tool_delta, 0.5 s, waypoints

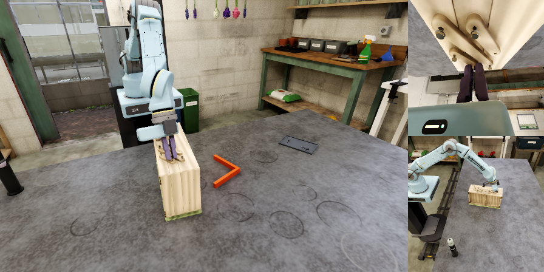R -96 329 503, 17 91 -38, 88 4 47, 6. Base. Camera 521, -1 48 88, 100 2 0

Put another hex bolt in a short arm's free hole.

R500501501500501500515
